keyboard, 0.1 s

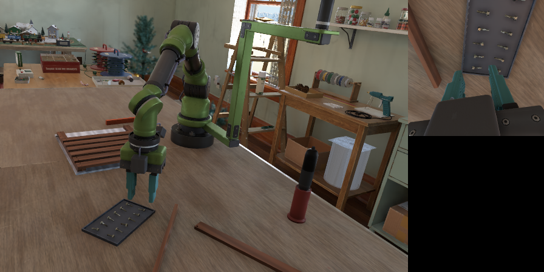R -104 422 680, 0 100 0, -100 0 10, 40. Camera 476, 4 36 93, 99 -11 0

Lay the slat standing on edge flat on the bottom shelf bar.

> d4 s2 x18
